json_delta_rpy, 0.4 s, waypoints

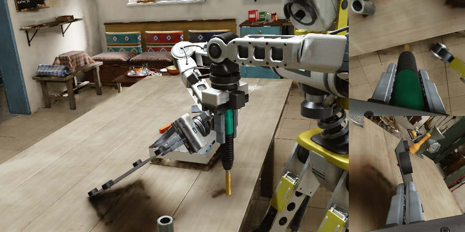R 502 -82 172, 94 24 -25, 34 -47 82, 1. L 409 135 281, 0 0 -100, -93 -36 0, 31. Base. Camera 795 886 647, -31 -89 -34, -93 35 -7

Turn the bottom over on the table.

{"right": {"position": {"x": -39.5, "y": 17.9, "z": -83.6}, "rotation": {"roll": -23.0, "pitch": -3.6, "yaw": 9.4}, "grip": 0.00}, "left": {"position": {"x": -0.4, "y": -0.4, "z": 2.3}, "rotation": {"roll": 0.0, "pitch": -0.1, "yaw": 0.0}, "grip": 0.00}}
